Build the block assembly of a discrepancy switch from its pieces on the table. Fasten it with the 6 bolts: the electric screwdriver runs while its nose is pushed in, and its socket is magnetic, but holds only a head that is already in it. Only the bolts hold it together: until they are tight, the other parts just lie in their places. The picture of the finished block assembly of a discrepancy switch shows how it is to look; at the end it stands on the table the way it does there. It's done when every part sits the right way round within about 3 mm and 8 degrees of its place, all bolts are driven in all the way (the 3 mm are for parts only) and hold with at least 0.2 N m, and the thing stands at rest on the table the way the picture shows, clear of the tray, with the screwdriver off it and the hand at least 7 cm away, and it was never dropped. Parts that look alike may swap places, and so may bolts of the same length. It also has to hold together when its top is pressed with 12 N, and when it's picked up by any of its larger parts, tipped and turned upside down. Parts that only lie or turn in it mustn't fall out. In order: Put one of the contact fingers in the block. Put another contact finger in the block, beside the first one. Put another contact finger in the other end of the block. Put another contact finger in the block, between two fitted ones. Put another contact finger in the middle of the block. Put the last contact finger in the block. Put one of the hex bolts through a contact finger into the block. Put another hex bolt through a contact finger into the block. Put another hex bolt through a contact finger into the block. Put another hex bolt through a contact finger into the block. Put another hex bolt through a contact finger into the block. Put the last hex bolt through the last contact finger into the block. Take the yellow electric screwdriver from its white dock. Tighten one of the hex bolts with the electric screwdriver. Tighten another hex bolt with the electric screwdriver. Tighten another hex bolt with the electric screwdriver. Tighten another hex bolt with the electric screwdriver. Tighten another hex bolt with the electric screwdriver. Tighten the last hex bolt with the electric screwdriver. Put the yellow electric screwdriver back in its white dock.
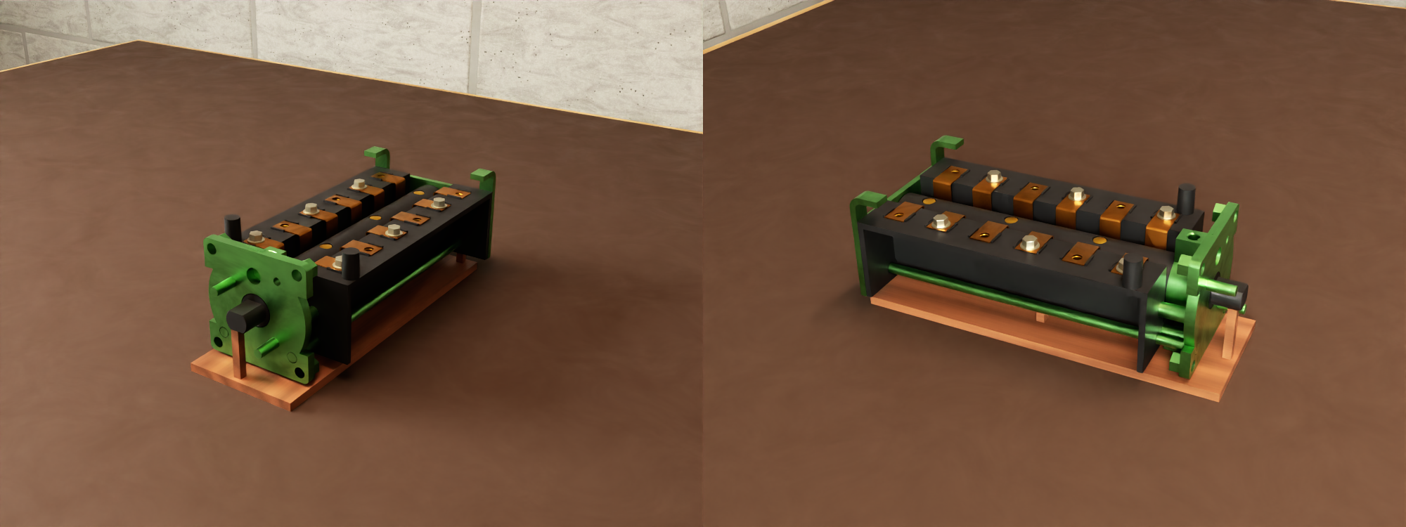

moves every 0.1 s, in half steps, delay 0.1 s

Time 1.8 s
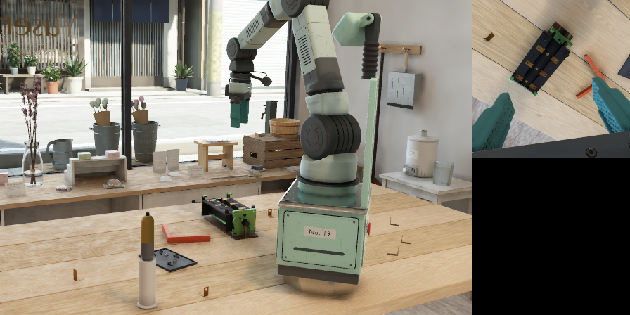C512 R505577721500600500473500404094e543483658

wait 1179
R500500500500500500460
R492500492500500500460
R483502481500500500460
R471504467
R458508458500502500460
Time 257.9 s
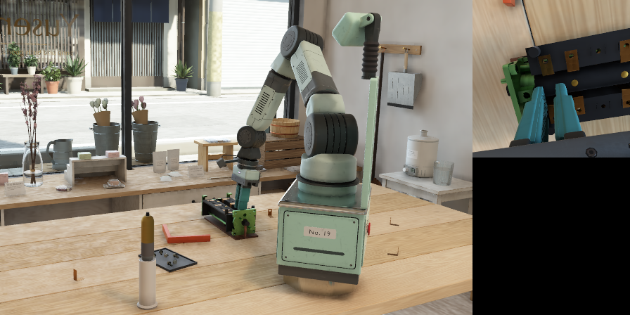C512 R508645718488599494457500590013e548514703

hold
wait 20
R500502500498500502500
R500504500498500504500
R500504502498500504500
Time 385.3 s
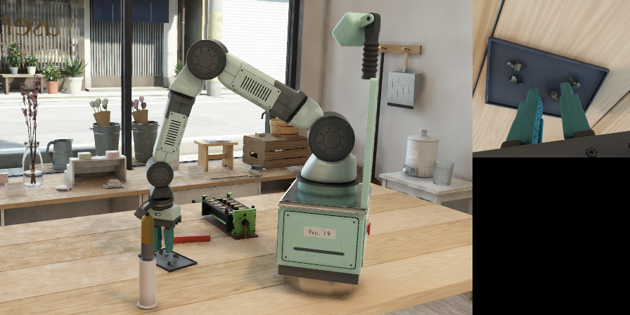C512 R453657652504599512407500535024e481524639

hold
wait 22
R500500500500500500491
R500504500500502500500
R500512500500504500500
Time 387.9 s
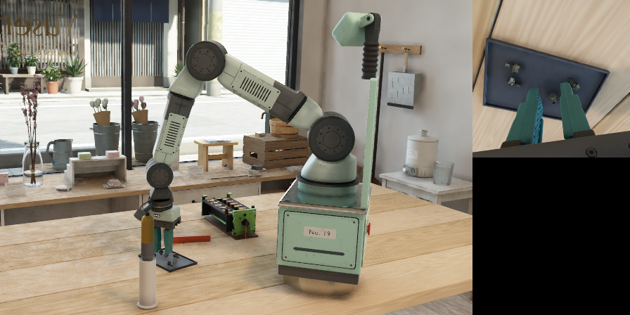C512 R453658652504599512407500536022e481524639

R500516500
R500516500
R500514500
R500512498
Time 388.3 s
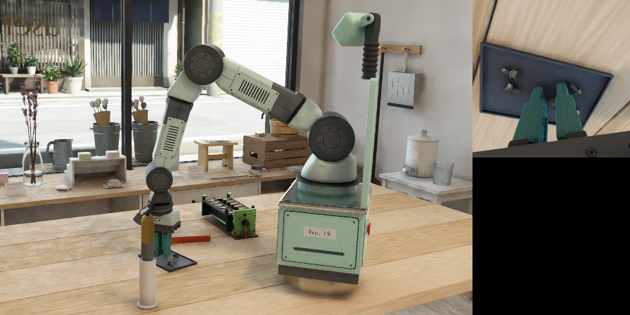C512 R453661652504599512407500537015e480527639

R500508498
R500506500
hold
hold
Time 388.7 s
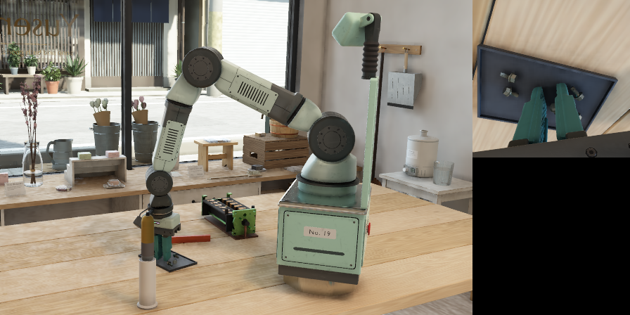C512 R453663652504599512407500537015e479528639

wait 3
R500500500500500500497
hold
hold
R500500500500500500497
hold
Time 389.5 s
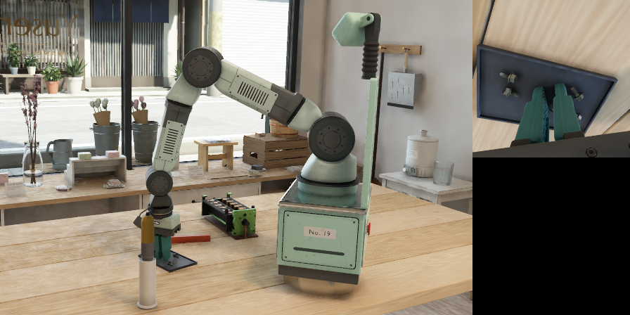C512 R453663652504599512407500537009e479528639

R500500500500500500497
hold
hold
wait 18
R500490500
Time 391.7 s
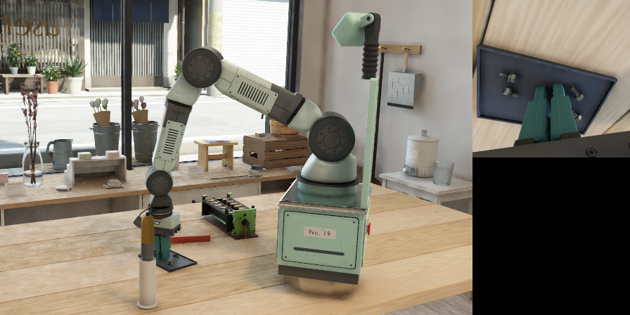C512 R453663652504599512407500537008e479528639

R500476502
R502462512
R509452528500502500500
R516438543500504500500
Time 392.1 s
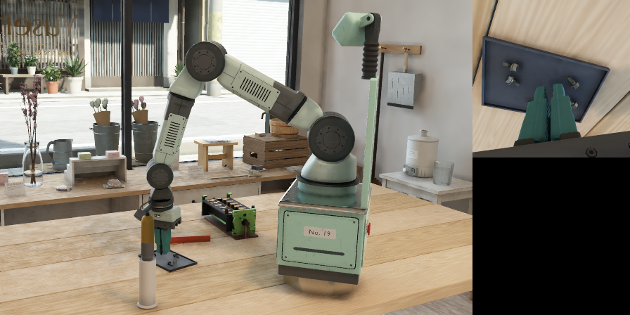C512 R454655655504599512407499537008e483522641

R520430553500506500500
R527430565498508500500e554446558
R533440575494510502500
R535458575482508507500
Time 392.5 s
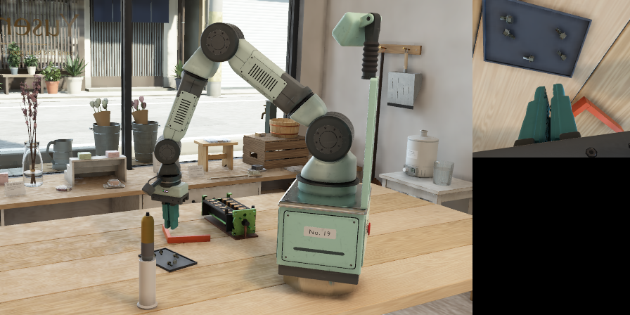C512 R459641669504599509409499543008e494510653

R537474569469508513500e579480623
R539482565461508520500e591494634
R540484560457506524500e605508636
R542484556455506524500e611522628
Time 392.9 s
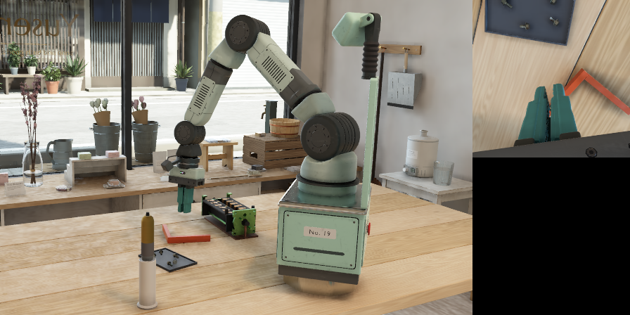C512 R468636682491598483412500547008e513508680

R546486560451506526500e619538623
R550488560447506530500e625556615
R557486564445508534500
R558486562445508534500
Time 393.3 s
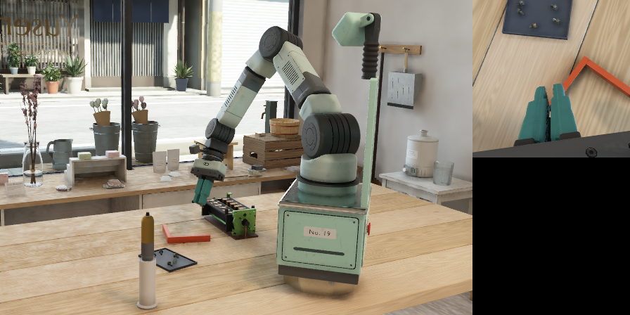C512 R478633696470581450414500552008e540519704

R560486560445508534500
R562488554447506534500
R562494550457504528500
R562504548469502519500
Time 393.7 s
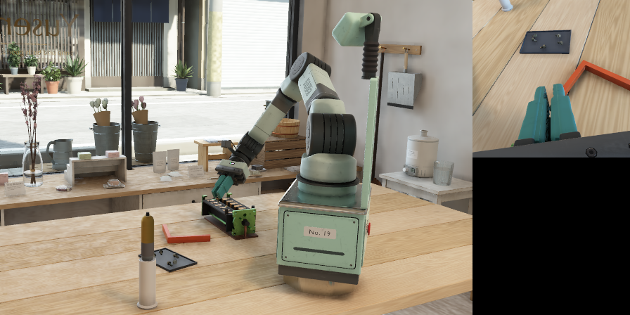C512 R492630708451548428417499556008e561539717

R545520532482500511500
R525538515492500504500
R508538500
R502530498
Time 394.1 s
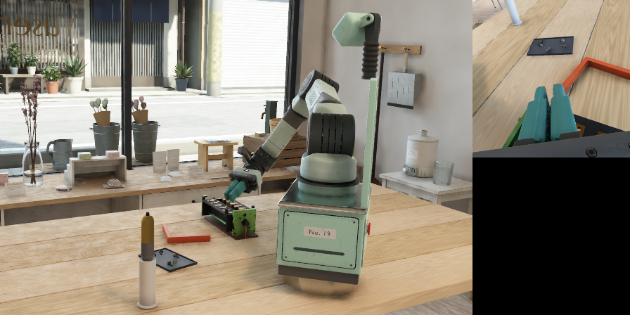C512 R498636712448540424417500556008e565549720

R500518500
hold
hold
hold
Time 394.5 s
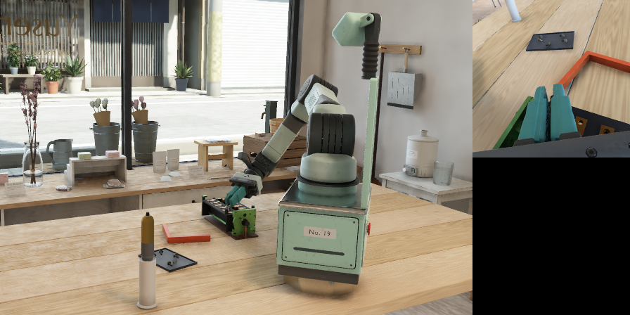C512 R498638712448540424417500556008e565551720

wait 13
R498502500
R498504500
R498506500
R500508500
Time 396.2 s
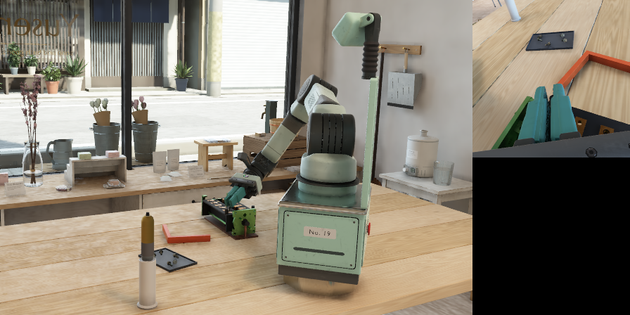C512 R498639712448540424417500556008e564552720

R500508500
R500506500
R498506500
R500500500
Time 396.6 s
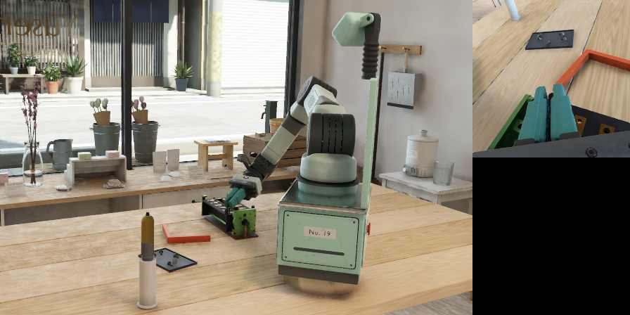C512 R498639712448540424417500556008e564553720

hold
hold
hold
hold
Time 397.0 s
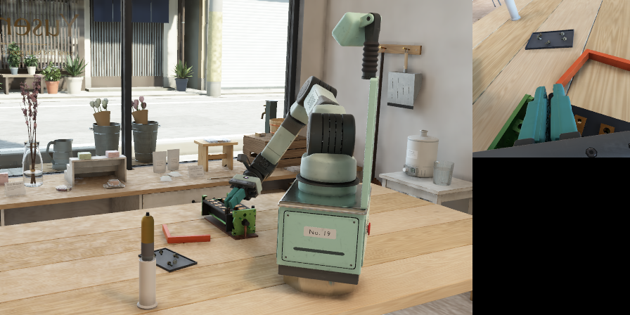C512 R498639712448540424417500556008e564552720

hold
hold
R500496500
R500494500
hold
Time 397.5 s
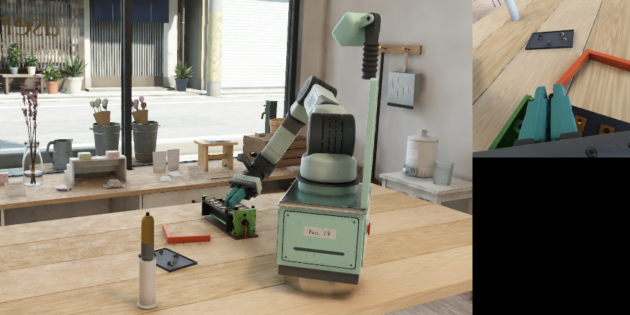C512 R498639712448540424417500556008e564552720

R498498500
hold
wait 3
R500500502
hold
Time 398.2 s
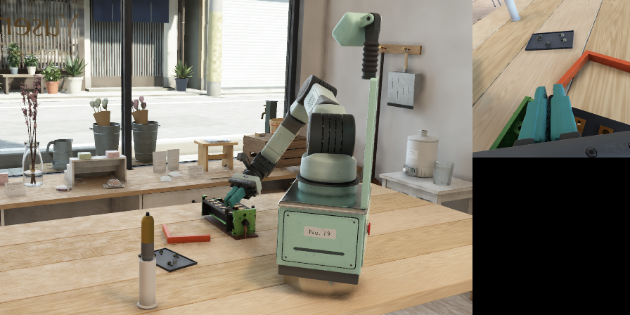C512 R497639712448540424417500556008e564552720

hold
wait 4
R500502500
R500504500
R500504500
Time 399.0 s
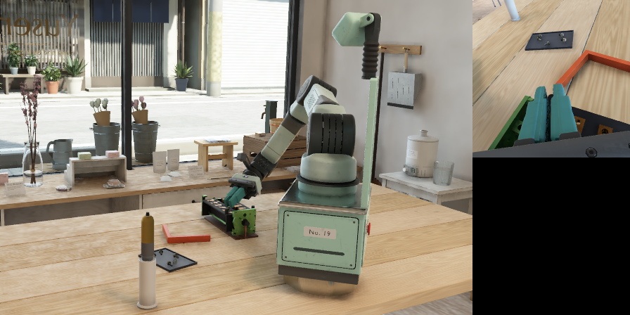C512 R497639712448540424417500556008e564552720

R500506500
R500506500
R500506500
R500506500
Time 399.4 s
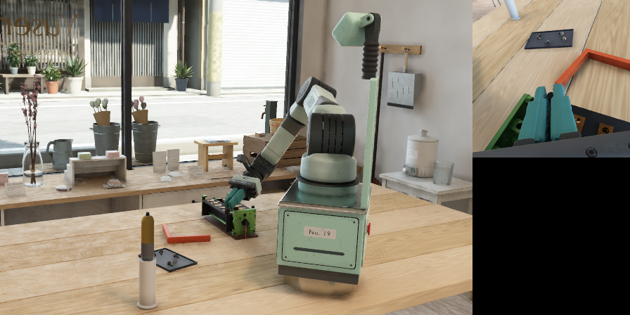C512 R497640712448540424417500556008e564553721

R500506500
hold
R502504500
hold
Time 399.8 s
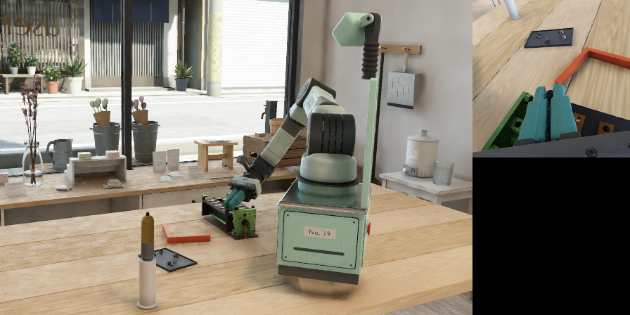C512 R498641712448540424417500556008e564554721

hold
R500500500
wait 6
R502500500
hold
R502502500
R502502502
R500502502
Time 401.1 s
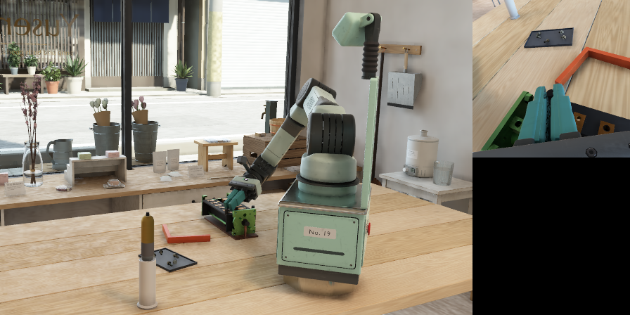C512 R498641712448540424417500556008e564554721

R498502502
R498502500
hold
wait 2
R500502502
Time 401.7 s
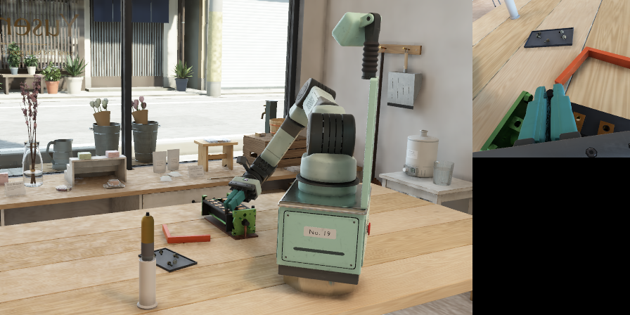C512 R497641712449540424417500556008e563554721

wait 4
R500502502500502500505
hold
hold
R500502500502500500500
hold
